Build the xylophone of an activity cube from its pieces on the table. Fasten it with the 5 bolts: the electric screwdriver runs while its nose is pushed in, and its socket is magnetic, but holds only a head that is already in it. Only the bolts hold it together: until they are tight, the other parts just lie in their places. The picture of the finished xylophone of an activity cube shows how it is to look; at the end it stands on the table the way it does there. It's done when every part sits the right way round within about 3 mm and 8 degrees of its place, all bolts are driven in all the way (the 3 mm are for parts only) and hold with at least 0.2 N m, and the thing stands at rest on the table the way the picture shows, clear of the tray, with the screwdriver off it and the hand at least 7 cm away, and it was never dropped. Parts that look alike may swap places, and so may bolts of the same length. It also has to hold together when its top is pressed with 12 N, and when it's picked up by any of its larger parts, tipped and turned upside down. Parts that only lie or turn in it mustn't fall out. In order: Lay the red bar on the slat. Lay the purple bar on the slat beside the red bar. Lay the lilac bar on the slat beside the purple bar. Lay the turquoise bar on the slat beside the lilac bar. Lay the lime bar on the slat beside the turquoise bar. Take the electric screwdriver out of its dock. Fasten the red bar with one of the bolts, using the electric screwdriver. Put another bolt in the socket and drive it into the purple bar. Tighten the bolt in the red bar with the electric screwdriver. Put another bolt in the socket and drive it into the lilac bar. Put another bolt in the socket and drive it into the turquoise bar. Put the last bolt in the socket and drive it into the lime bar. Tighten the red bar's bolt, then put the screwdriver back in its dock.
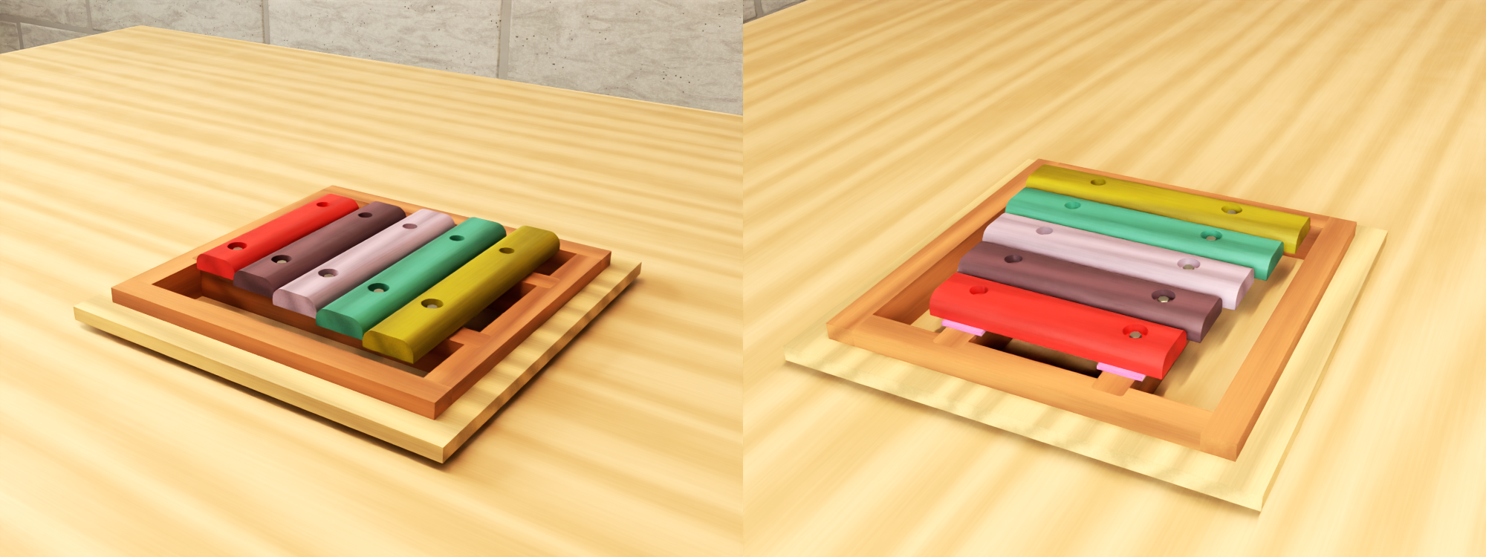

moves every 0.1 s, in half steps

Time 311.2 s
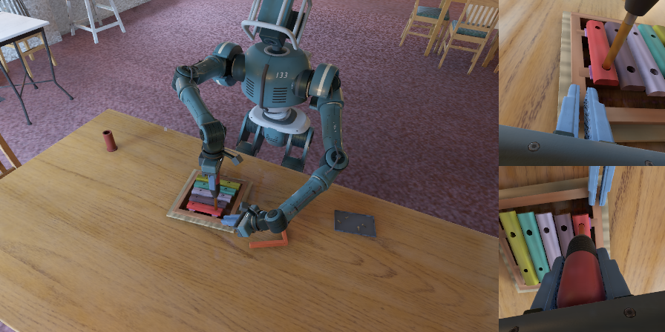C542 R477695444499600500481500402035e451637514 L484731433422550537543500590007e581686462

hold
hold
hold
hold
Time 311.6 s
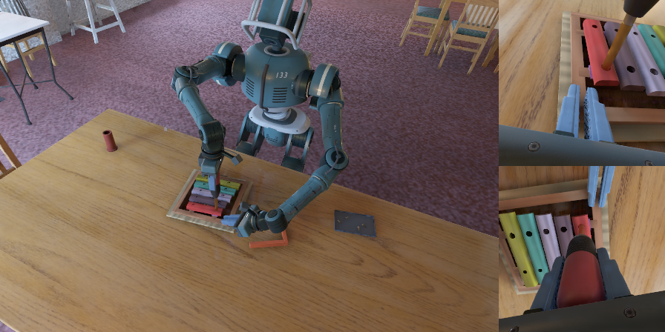C542 R477695444500600500481500402035e450637514 L484731433422550537543500590007e581686462

R498510501
hold
hold
hold
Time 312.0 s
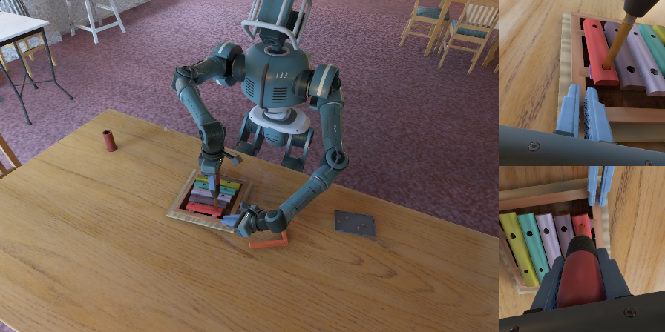C542 R477695444500600500480500402035e451637514 L484731433422550537543500590007e581686462

hold
hold
R498512501
hold
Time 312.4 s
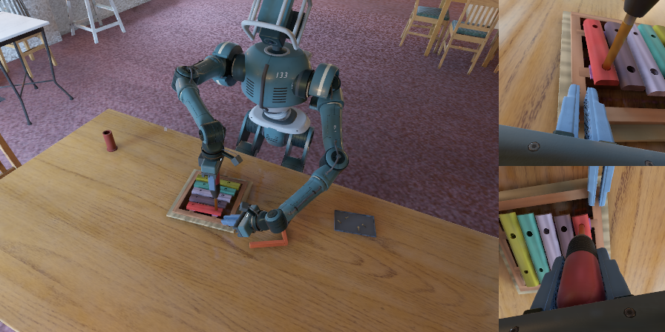C542 R477696444500600500480500402035e451637514 L484731433422550537543500590007e581686462

hold
hold
hold
hold
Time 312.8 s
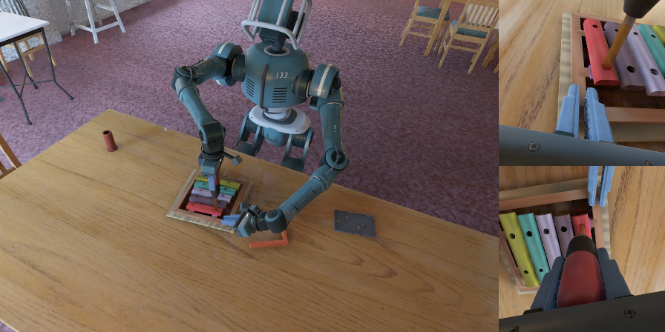C542 R477696444500600500480500402035e450637514 L484731433422550537543500590007e581686462

R498512501
hold
hold
hold
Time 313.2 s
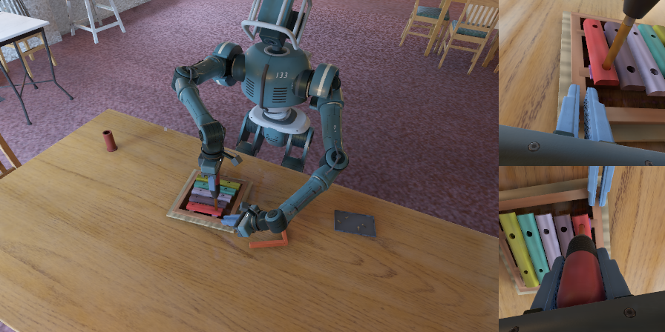C542 R477696444500600500480500402035e450638514 L484731433422550537543500590007e581686462

hold
hold
R499510498
hold
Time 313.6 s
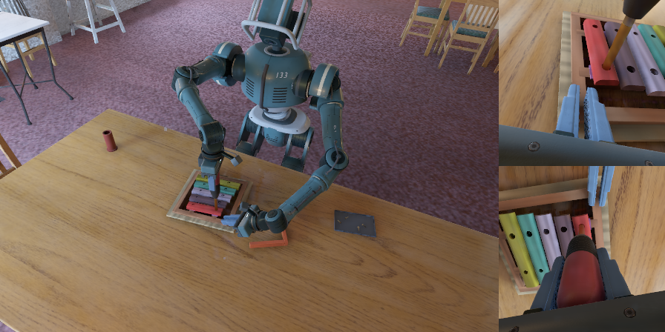C542 R476696444500600500480500402035e450638514 L484731433422550537543500590007e581686462

hold
hold
R500510500
hold
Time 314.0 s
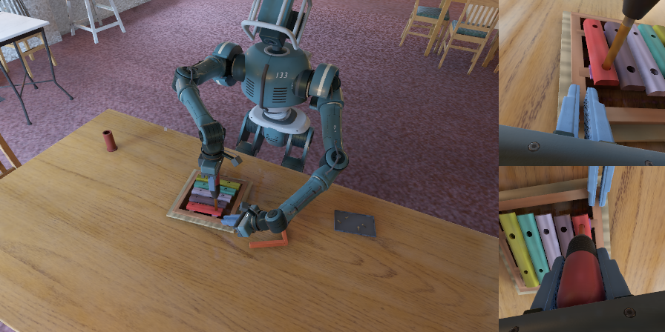C542 R477696444500600500480501402035e451638514 L484731433422550537543500590007e581686462

hold
R500510500
hold
R500512500
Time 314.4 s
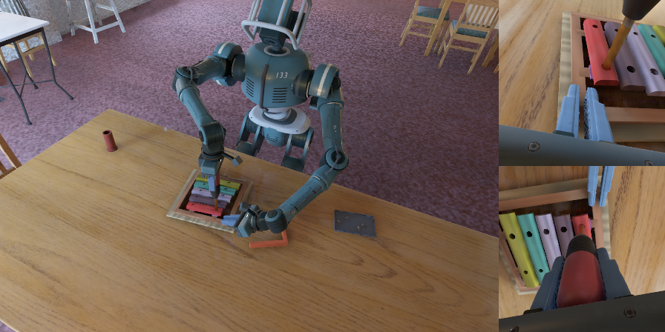C542 R477696444500600500480500402035e451638514 L484731433422550537543500590007e581686462

hold
hold
hold
hold
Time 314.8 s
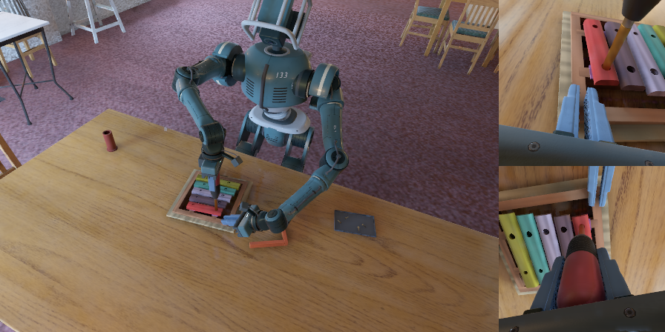C542 R477696444500600500480500402035e451638514 L484731433422550537543500590007e581686462

hold
hold
hold
hold
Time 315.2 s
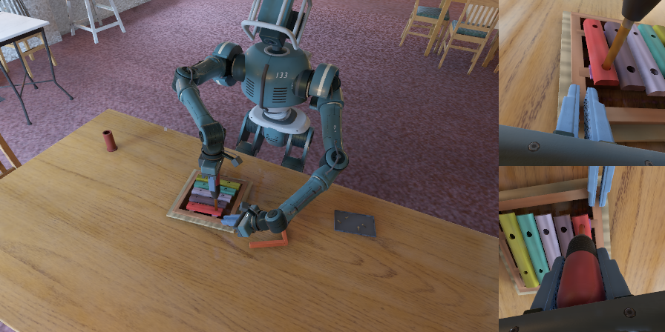C542 R477696444500600500480500402035e451638514 L484731433422550537543500590007e581686462

R498512501
hold
hold
hold
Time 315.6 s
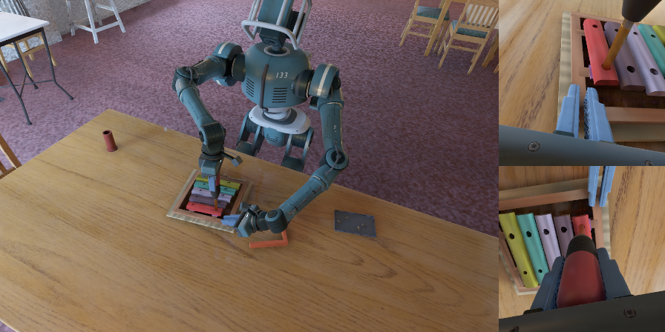C542 R477697444500600500480500402035e450638514 L484731433422550537543500590007e581686462

hold
hold
hold
hold
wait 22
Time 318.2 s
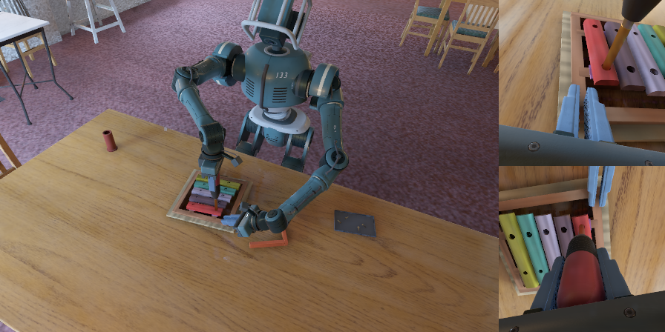C542 R477697444500600500480500402035e450638514 L484731433422550537543500590007e581686462

hold
hold
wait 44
R500506500 L500504500
R500502500
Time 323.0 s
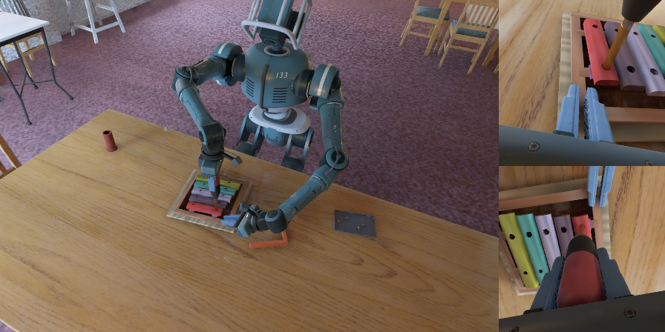C542 R477696444500600500480500402035e450638514 L484731433422550537543500590007e581686462

R498500501
R498498501
R498494501
R498492501
